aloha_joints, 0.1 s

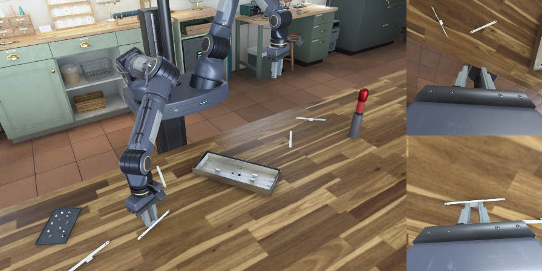R joints -4 82 -65 58 58 58 110, 608 -373 28, 7 3 -100, 42 -91 0, 17. L joints 1 4 -15 116 -22 56 15, 343 339 273, 0 0 -100, 34 -94 0, 30. Torso joints 563. Base. Camera 1277 -508 742, -76 38 -53, 48 87 -6
[0.022, 0.063, -0.269, 2.033, -0.387, 0.977, 0.265, 0.28, -0.071, 1.424, -1.138, 1.005, 1.016, 1.012, 1.925, 0.16, 0.563, 0.000, 0.000, 0.000]

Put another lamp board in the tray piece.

[0.022, 0.064, -0.270, 2.032, -0.386, 0.977, 0.265, 0.28, -0.072, 1.462, -1.191, 0.900, 0.923, 1.111, 1.914, 0.12, 0.563, 0.000, 0.000, 0.000]
